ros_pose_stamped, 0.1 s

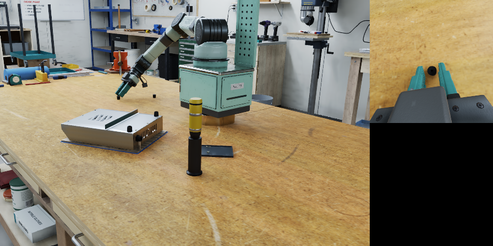R 131 -603 791, 71 1 -71, 1 -100 0, 28. Camera 1094 1133 1217, -61 -74 -29, -78 63 1
pose: {position: {x: 0.1307, y: -0.6032, z: 0.7914}, orientation: {x: -0.923, y: -0.002, z: -0.384, w: 0.002}}
gripper: {position: 0.0284}

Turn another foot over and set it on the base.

pose: {position: {x: 0.1305, y: -0.6022, z: 0.7824}, orientation: {x: -0.924, y: -0.002, z: -0.384, w: 0.002}}
